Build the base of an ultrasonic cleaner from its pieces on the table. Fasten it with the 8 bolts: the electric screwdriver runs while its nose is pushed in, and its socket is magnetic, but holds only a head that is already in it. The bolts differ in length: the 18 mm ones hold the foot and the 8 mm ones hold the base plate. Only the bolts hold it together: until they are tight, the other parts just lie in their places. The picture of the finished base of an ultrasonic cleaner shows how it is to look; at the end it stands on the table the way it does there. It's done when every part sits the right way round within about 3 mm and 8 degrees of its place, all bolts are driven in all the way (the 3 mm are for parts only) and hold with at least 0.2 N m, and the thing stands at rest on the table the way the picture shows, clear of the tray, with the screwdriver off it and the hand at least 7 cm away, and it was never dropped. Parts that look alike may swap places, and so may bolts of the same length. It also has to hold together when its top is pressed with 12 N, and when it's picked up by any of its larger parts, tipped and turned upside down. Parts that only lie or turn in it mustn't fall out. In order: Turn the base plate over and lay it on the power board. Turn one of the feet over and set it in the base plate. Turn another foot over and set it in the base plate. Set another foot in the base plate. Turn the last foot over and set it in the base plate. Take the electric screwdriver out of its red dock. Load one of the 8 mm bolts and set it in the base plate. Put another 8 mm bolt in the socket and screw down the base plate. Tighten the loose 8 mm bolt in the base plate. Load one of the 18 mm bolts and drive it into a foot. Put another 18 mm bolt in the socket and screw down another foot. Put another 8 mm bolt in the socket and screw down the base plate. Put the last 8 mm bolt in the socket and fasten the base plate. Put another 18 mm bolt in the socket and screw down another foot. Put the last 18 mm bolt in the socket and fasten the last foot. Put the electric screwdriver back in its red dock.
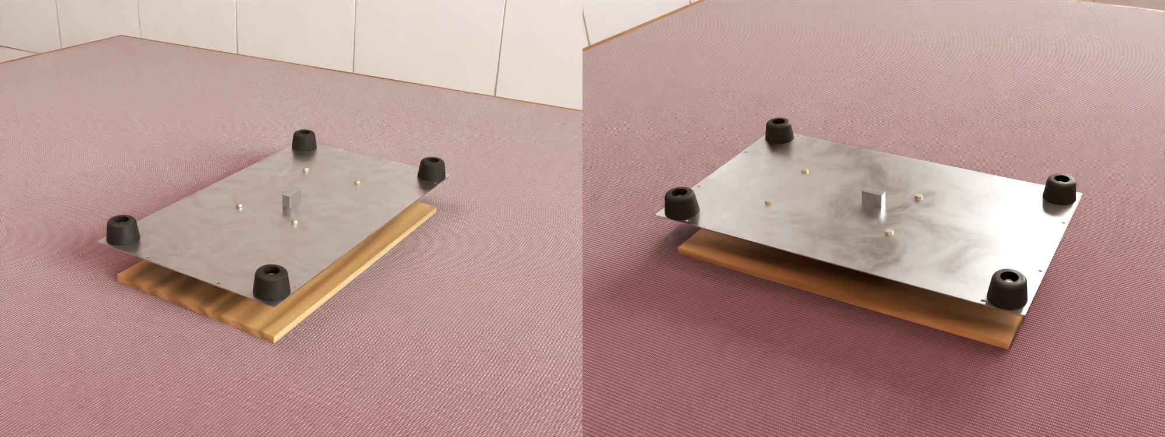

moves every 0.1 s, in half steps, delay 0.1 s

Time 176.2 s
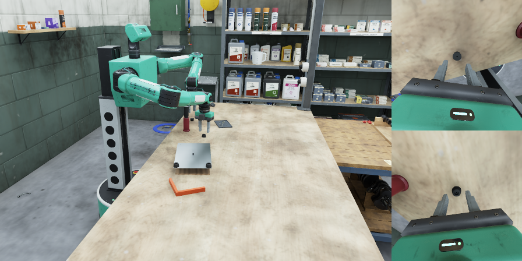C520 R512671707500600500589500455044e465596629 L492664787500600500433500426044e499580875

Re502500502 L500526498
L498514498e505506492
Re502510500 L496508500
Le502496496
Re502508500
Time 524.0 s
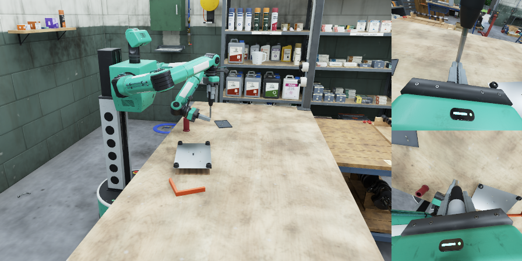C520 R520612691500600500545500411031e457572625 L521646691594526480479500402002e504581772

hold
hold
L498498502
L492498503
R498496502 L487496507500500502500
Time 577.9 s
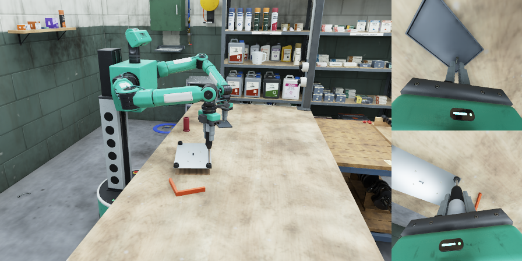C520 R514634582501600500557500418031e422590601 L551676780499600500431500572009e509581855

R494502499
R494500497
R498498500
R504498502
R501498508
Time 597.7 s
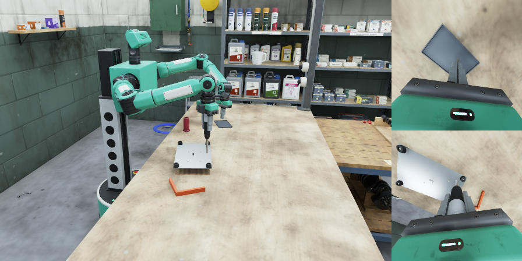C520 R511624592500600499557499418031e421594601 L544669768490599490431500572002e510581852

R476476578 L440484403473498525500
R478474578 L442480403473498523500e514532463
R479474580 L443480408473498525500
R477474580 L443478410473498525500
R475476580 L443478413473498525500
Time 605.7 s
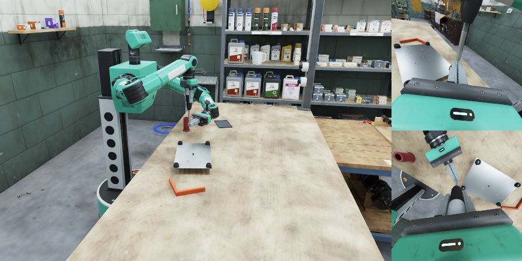C520 R489612669500600500557500418031e427582604 L489646669434514426425500567002e508634801

hold
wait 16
R498498502498492500500
R500498502498480500500
R500498502498452502500
R500498500500420500500e504504500
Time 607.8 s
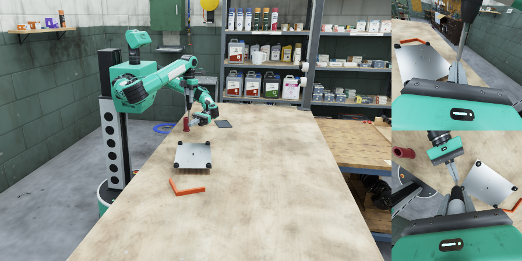C520 R489612669500600500566500425031e427582604 L489646669434514426425500567002e508634801

R498498500500402500500
R498498500498398500500
R498498502498398500500
R500496502498400500500e506508501
R500496502498458500500
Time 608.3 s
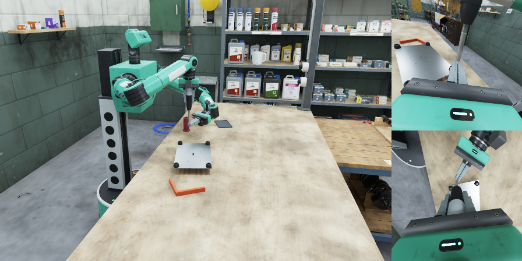C520 R489612669500600500600500505031e428585604 L489646669434513426425500567001e508634801

R498496504498538500500
R498496504498588500500
R498496504500602500500e498488502
R498496504500602500500
R498496504498602498500
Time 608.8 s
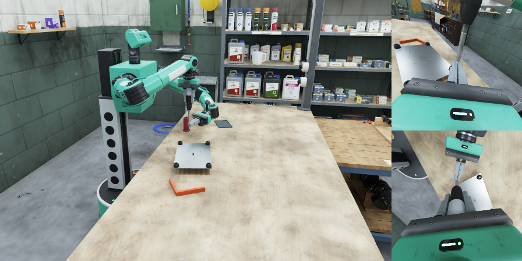C520 R489612669500600500591500458031e428584604 L489646669434513426426500567001e508634801

R498496504498578498500
R498496504500544500500
R498498504500510500500
R498498504500486500500
R498496504500484500500
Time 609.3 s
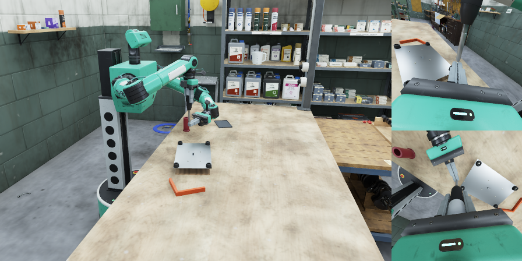C520 R489612669500600500563500423031e428582605 L489646669434514426426500567001e508634801

R498496502500492500500
hold
hold
hold
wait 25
L498498502500500500514
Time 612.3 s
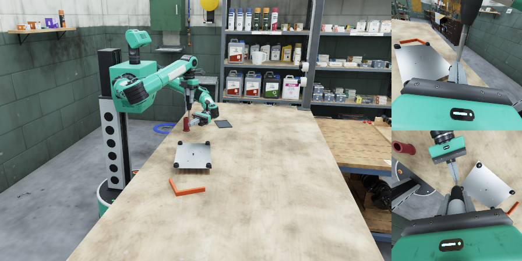C520 R489613669500600500568500426031e428583604 L489646669434513426426500567001e508634801

L498498502500500500509
hold
hold
L500498504
L503498510
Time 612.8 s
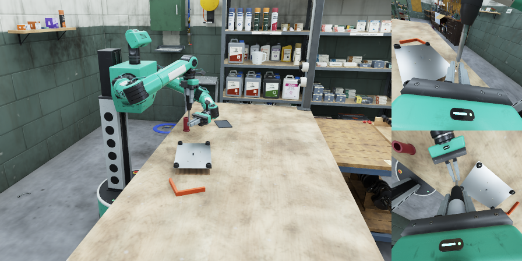C520 R489613669500600500568500426031e428583604 L489646669434513426426500567010e508634801

L510496517
R498494500 L521496526
R497494490 L530498537500500498500
R493494469e473502491 L538500544
R490498447 L536498542e507494527
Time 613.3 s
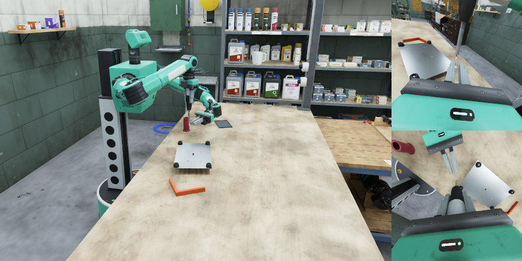C520 R489612667500600500568500427031e427583604 L495646675434514426425500567010e509634806

R486504424 L527498533
R486508408 L514496522
R482512400 L503502512
R481510397
R478510401 L500498502
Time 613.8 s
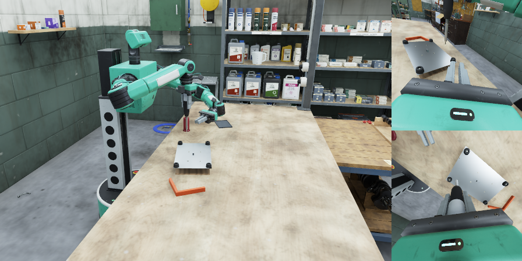C520 R485615641500600500568500426031e407588598 L500646681434514426425500567010e510633812

R478510405
R476510405
R476510405
R480510403
R484512404
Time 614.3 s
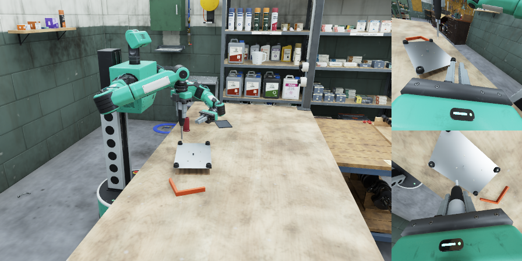C520 R480619617500600500568500426031e395592597 L500646681434514426425500567010e510633811

R484512404
R484512406
R485514410
R488518422
R492520445
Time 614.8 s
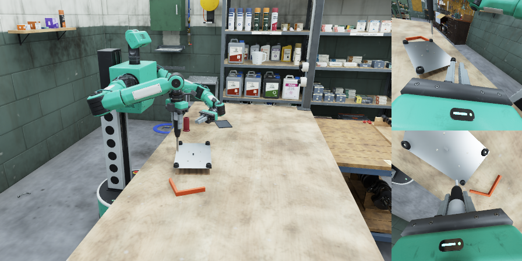C520 R476625589500600500568500426031e387595596 L500646681434514426425500567010e510633811

R494520465
R494520483
R496518496
R498512502
R498506502
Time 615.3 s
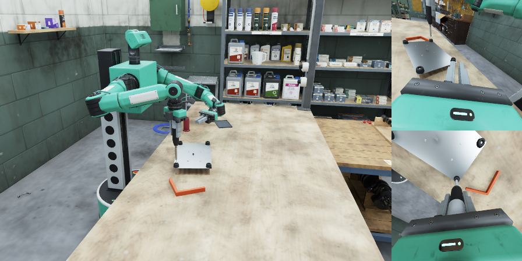C520 R475630583500600500568500426031e385596597 L500646681434514426425500567010e510633811

hold
hold
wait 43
R498498502
hold
R498498502
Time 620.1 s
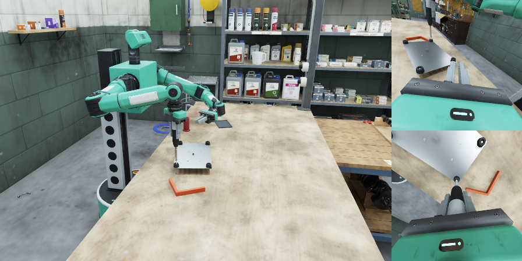C520 R475632583500600500568500426031e385596597 L500646681434514426425500567010e510633811

R498498504
hold
R498496502
hold
hold
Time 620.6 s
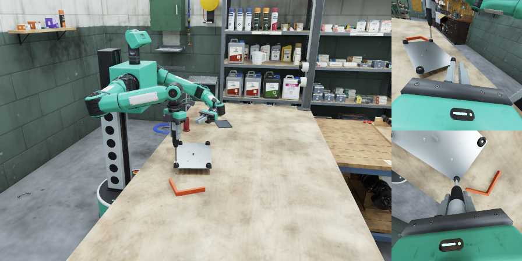C520 R475632583500600500568500426031e384596597 L500646681434514426425500567010e510633811

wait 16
R498496504
R498500504
R498502504
R498502502
R500502502
R500502504
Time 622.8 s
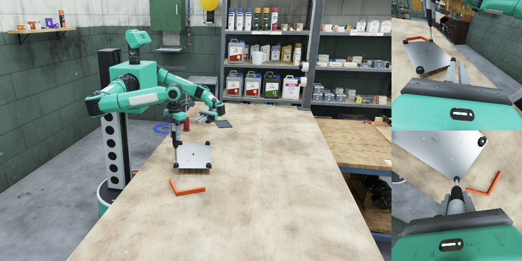C520 R475633583500600500568500426031e384596597 L500646681434514426425500567010e510633811

R502502504
R502500504
R502500504
R497498506
R494498503
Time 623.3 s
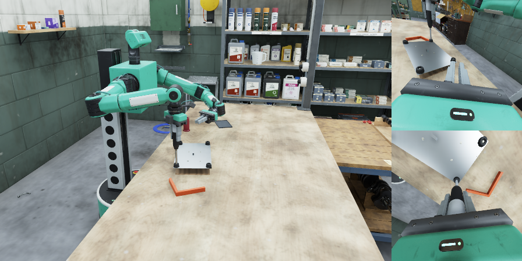C520 R475635583500600500568500426031e384596597 L500646681434514426425500567010e510633811

R494498497
R501498494
R506498501
R505498507
R497498510
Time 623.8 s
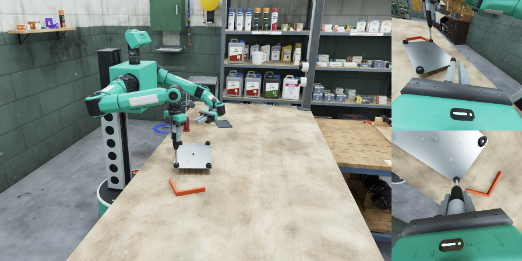C520 R475635583500600500568501426031e385596597 L500646681434514426425500567010e510633811

R491498507
R490498497
R495498491
R504498496
R510498503
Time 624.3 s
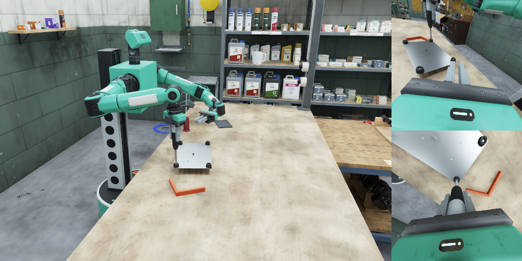C520 R475635582500600501568500426031e384596597 L500646681434514426425500567010e510633811

R503498506
R495498508
hold
hold
hold
